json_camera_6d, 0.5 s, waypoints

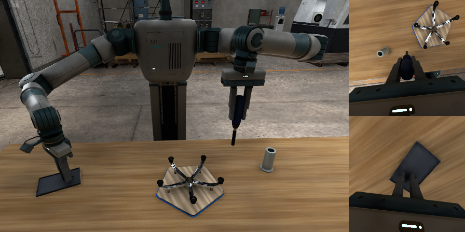R -415 238 792, 2 89 46, -79 -27 55, 16. L 223 -1 730, 1 89 46, -100 2 -1, 31. Camera 586, -1 -89 -46
{"right": {"position": [-0.415, 0.238, 0.792], "rotation": [-0.618, 0.372, -0.693, -0.786, -0.273, 0.555], "gripper": 0.016}, "left": {"position": [0.223, -0.001, 0.730], "rotation": [0.022, 0.459, -0.888, -1.000, 0.022, -0.013], "gripper": 0.031}}

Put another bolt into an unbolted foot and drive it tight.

{"right": {"position": [-0.415, 0.238, 0.794], "rotation": [-0.617, 0.372, -0.694, -0.787, -0.272, 0.554], "gripper": 0.016}, "left": {"position": [0.223, -0.002, 0.730], "rotation": [0.022, 0.461, -0.887, -1.000, 0.018, -0.015], "gripper": 0.015}}
